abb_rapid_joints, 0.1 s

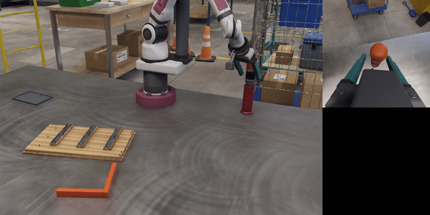R joints -72 24 118 36 60 -145, -36 375 916, -59 19 -79, 31 95 0, 62. Camera 1176 582 1318, -82 -39 -41, -42 91 -1
MoveAbsJ [-72.0,24.5,117.9,35.8,60.4,-144.8], vmax, fine, tool0;
g_MoveTo 62.1;

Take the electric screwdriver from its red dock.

MoveAbsJ [-72.4,25.0,118.2,37.0,59.4,-145.2], vmax, fine, tool0;
